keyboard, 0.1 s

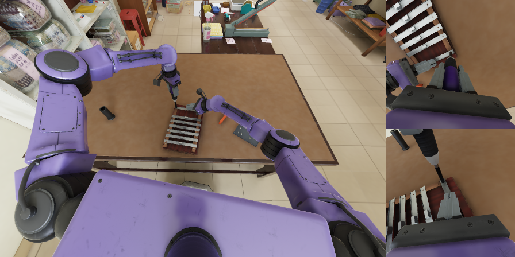R -28 649 508, -74 57 36, 44 0 90, 2. L -108 535 523, 1 100 2, -69 -1 72, 31. Base. Camera 701, 0 88 48, 100 0 0

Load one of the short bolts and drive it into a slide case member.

R> z4 L> x10
